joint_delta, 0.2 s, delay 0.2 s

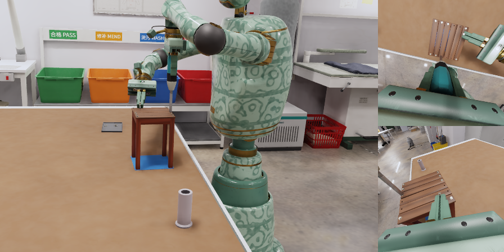R joints 73 27 -85 102 -111 33 -21, 467 91 214, 15 86 -49, 99 -17 1, 2. L joints 106 45 -76 126 -118 127 40, 360 164 355, 0 -1 -100, 2 -100 1, 34. Torso joints 332. Base. Camera 620 1620 588, -21 -94 -28, -98 21 5

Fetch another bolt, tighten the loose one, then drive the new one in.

R500498497496499504501499 L535494508482521528481466 B500500500
